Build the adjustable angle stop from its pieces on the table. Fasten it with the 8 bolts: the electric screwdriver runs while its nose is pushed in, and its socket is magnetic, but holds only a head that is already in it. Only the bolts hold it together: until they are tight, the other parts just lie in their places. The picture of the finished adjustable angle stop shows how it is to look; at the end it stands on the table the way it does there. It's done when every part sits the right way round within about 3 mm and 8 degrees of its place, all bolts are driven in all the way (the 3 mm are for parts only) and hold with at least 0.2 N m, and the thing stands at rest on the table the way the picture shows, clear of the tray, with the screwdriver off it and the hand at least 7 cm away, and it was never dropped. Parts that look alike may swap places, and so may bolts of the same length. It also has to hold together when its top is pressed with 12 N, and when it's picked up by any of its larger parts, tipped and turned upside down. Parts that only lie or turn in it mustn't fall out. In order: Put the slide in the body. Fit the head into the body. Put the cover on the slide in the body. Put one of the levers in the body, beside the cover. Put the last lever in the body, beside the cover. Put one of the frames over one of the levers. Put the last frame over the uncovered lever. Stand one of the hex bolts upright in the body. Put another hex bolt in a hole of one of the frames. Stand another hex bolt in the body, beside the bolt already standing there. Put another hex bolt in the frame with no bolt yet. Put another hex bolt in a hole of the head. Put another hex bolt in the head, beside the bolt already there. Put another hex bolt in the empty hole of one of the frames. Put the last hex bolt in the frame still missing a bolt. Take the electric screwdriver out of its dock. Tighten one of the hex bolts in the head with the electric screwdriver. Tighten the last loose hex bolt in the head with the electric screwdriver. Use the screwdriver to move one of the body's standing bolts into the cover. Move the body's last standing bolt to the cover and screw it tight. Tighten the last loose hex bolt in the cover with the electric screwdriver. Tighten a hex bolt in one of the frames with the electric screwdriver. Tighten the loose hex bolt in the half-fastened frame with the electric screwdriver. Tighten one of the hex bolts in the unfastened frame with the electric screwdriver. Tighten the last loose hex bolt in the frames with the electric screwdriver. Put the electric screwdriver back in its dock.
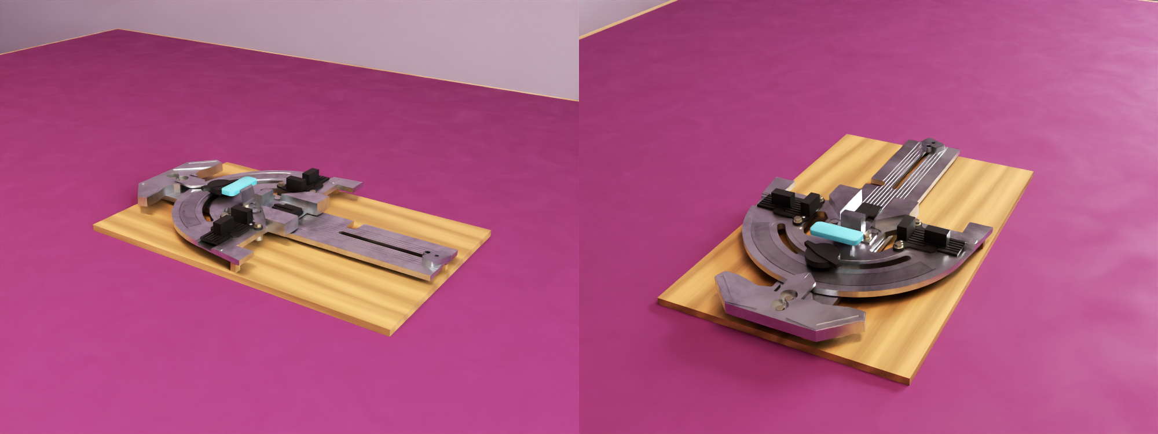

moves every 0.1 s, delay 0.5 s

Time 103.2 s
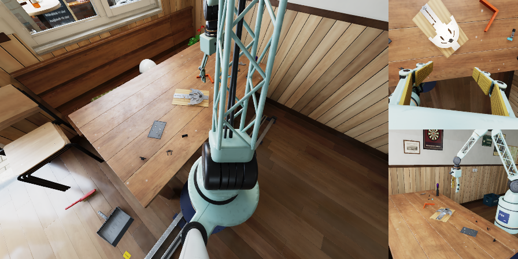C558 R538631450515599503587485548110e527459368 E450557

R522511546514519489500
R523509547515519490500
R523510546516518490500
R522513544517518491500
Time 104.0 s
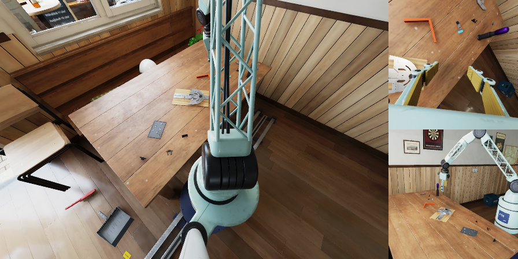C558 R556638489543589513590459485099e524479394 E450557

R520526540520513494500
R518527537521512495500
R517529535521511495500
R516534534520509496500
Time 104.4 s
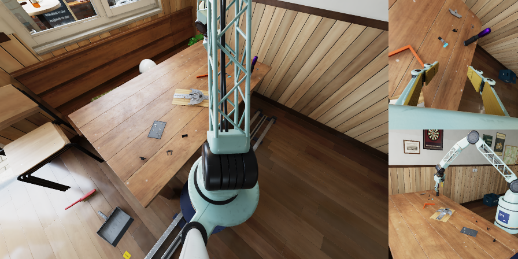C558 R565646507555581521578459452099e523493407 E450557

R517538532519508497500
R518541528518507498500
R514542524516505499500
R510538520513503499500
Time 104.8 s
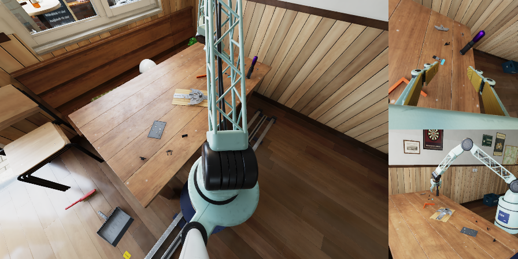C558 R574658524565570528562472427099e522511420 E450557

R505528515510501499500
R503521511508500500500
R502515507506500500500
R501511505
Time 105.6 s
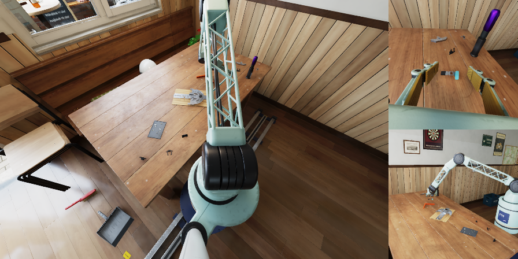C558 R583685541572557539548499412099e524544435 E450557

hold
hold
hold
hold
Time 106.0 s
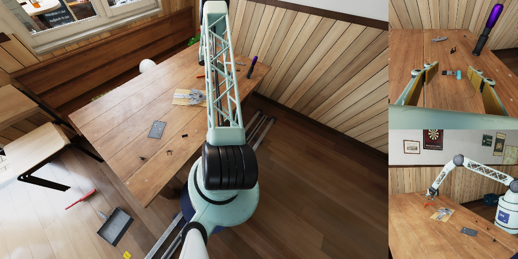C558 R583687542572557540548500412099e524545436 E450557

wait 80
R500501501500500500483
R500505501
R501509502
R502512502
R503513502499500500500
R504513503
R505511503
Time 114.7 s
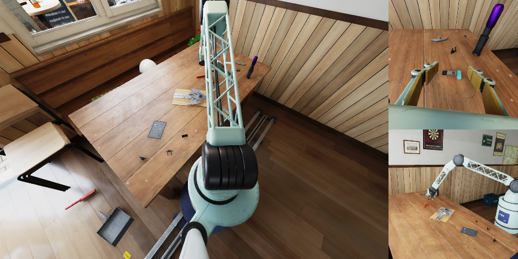C558 R583688542572557540548500412082e524546436 E450557

R504508502
R503504502
hold
R501500500500500500460
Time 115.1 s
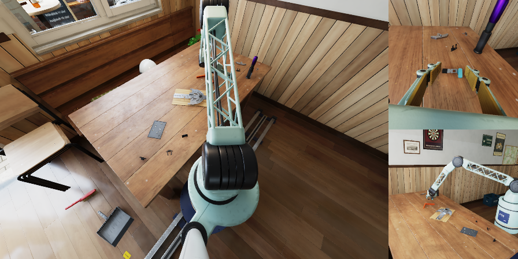C558 R585694544572557539548499412082e525551438 E450557

R500500500500500500460
R500500500500500500460
R500500500500500500460
R500500500500500500490
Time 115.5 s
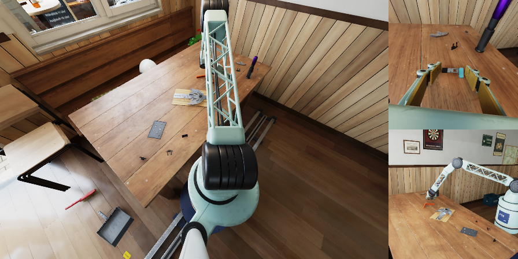C558 R586696544572557539548499412082e526554438 E450557

R500500500500500500490
R500500500500500500490
hold
hold
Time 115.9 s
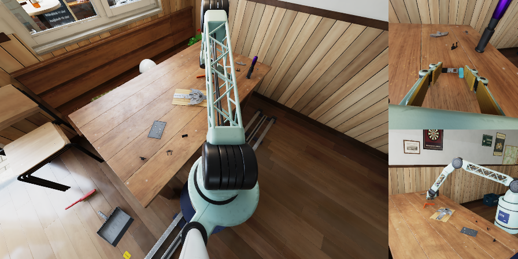C558 R586695544572557539548499412073e526554438 E450557

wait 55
R500499500
R500494499
R499487497
R496480488494503501500
R492477477487506502500
R486481467481508504500
R482488460478509507500
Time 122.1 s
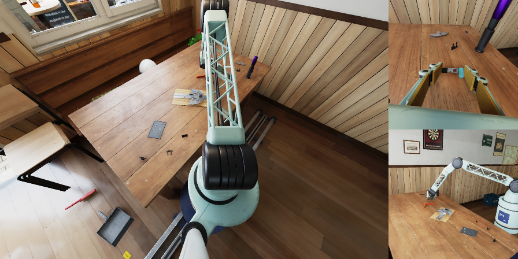C558 R586695544572557539548499412073e526553438 E450557

R480494457476508511500
R479497455475507515500
R480500455476506519500
R481502455477505523500
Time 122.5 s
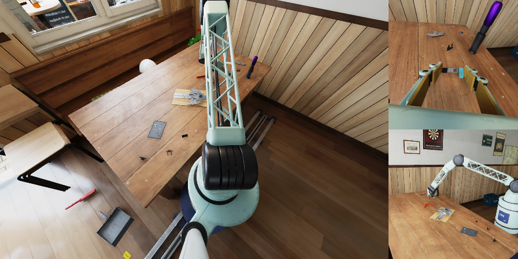C558 R581685533572566523543485411073e524543435 E450557

R482503456479504527500
R481503459481504531500
R481502462484503533500
R482504464487503535500
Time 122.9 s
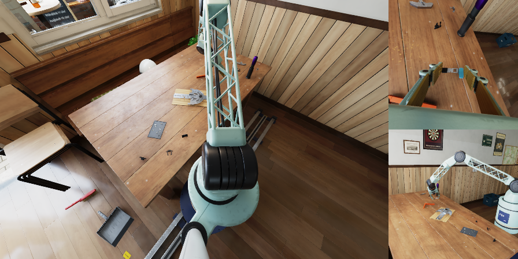C558 R574684516560580498542466416073e525535432 E450557

R484506464489503536500
R485508466492503537500
R486510469495504535500
R488510472497504531500
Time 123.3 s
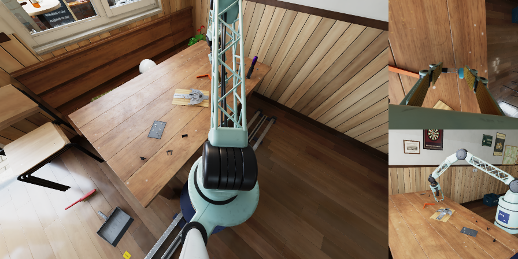C558 R565686495520594472556465425073e538530430 E450557

R490509479498504524500
R493507486499503516500
R496505492499502508500
hold
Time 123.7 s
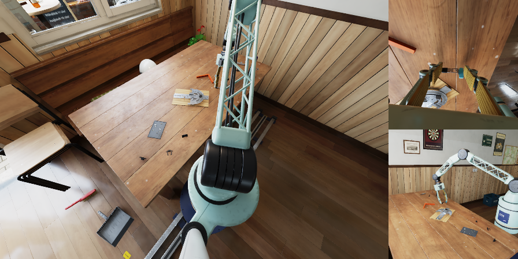C558 R559689483480591463565484426073e558532428 E450557

R500500500500500501500
hold
hold
hold
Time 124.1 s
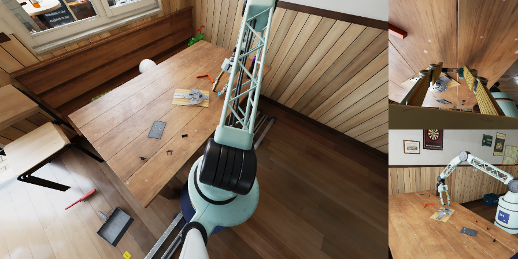C558 R556692476457583463564499423073e570537427 E450557

hold
hold
hold
hold
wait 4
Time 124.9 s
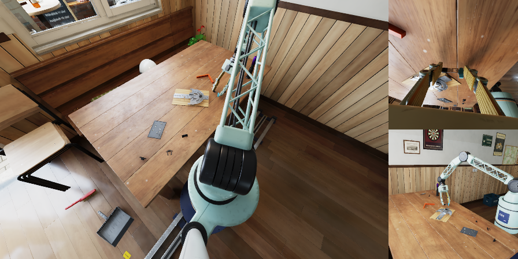C558 R556692476457582463564500424073e570537427 E450557

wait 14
R500501500
R500504500
R500506501
R500506501
R500505500
R500504499
R500502499500500500514
R500501500500500500512
hold
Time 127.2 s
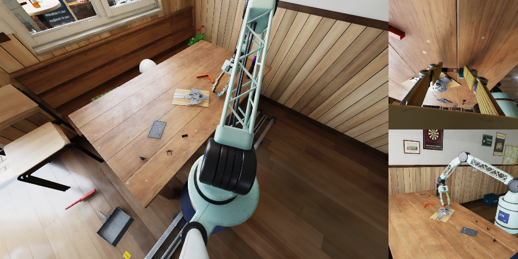C558 R556694476457582463564500424073e570539428 E450557

hold
hold
hold
hold
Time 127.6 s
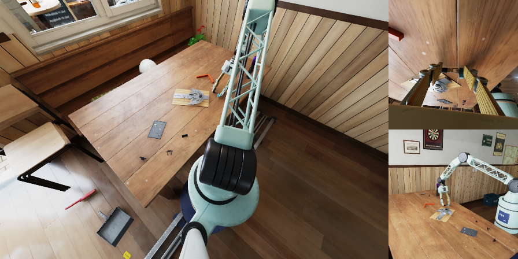C558 R556695476457582463564500424084e570540428 E450557

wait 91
R501497500
R502492501
R504486503501500498500
R505480504504498496500
R504476502507496493540
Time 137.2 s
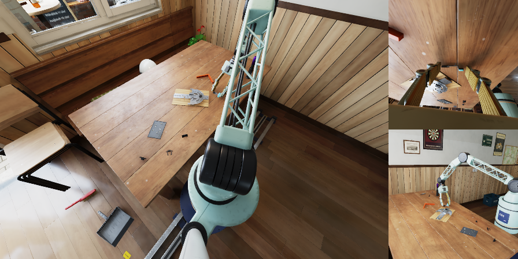C558 R556695476457582463564500424085e570540428 E450557

R504478497511494489540
R503481493514493486540
R503485489516491484540
R504492487518489483540
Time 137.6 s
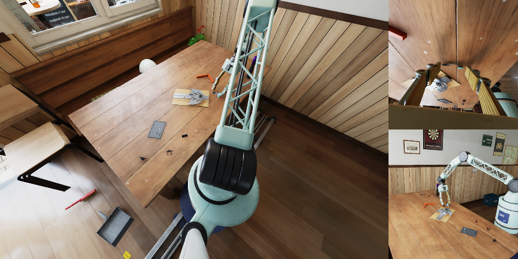C558 R557689477459584465565500424085e569534426 E450557

R504499488515490486530
R502503492510492490500
R500505497505495494500
R499502499
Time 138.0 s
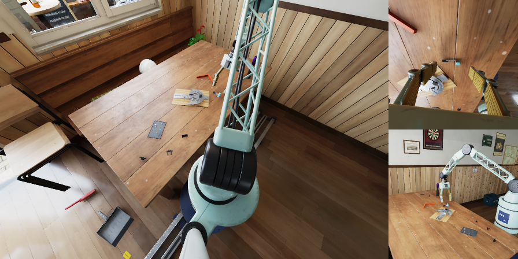C558 R559681474477595480572502431124e560511416 E450557

hold
hold
hold
hold
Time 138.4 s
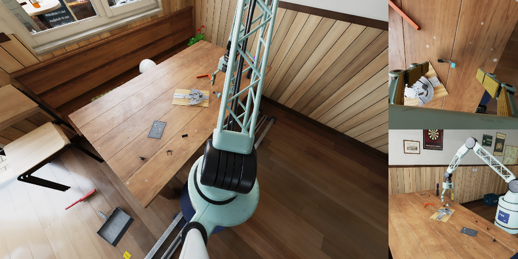C558 R560682471493600495580503440153e554500410 E450557

hold
hold
hold
hold
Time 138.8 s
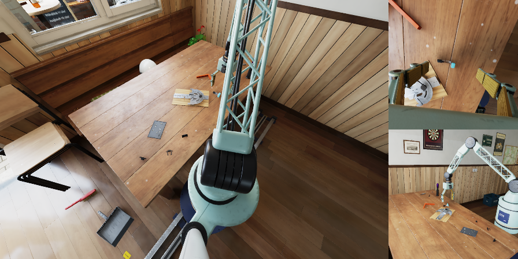C558 R560682471494600495581502441153e553500410 E450557

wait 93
R500501500500500500460
R500503499502500498460
R499506499504500497460
R498509499507500495460
R499512499509500493460
R499511498508500494460
R499510499505500496460
R500509500502500498460
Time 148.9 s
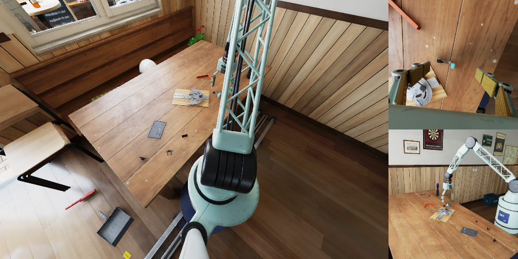C558 R560684470497600499581502441125e552500410 E450557

R500507501501500499460
R500504500500500499460
R500501500500500499460
R500500500500500500460
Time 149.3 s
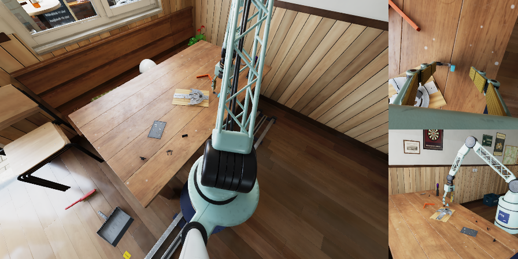C558 R559689470503600508581502441113e549499410 E450557

R500500499500500500460
R500500500500500500460
R500500500500500500468
hold
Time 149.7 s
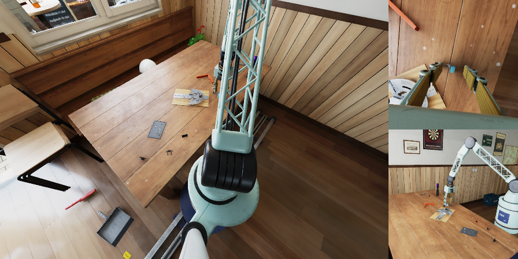C558 R559691470505600508581501441060e548500411 E450557

hold
hold
hold
hold
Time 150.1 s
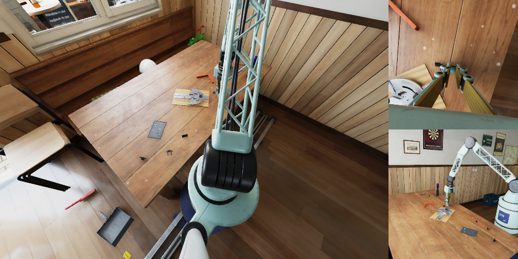C558 R559691470505600509581501441013e548500411 E450557

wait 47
R500499500
R500495500
R499489500
R493481500496497500500
R485476499491494501500
R472479500486490502500
R460487500482488503500
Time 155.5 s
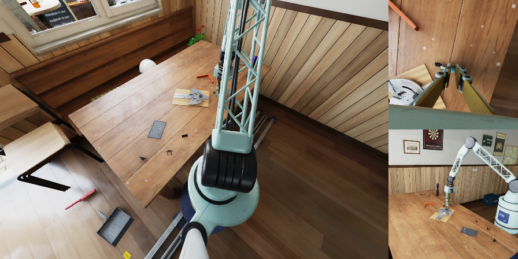C558 R559690470505600509581501441013e548500411 E450557

R453493501479486504500
R451495501478486506500
R451497501478486508500
R452500501478487509500
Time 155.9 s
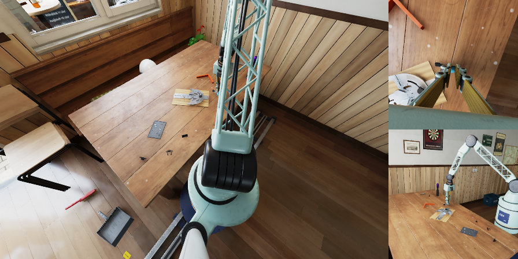C558 R555682470503600501584498446013e543496409 E450557

R455503501479488510500
R460507501480490510500
R470513500483492509500
R479517499487495508500
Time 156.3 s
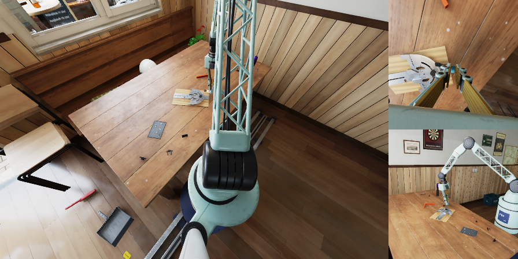C558 R532678470500595469595490470013e531509418 E450557

R488518498491497506500
R495515498495499504500
R499510499
hold
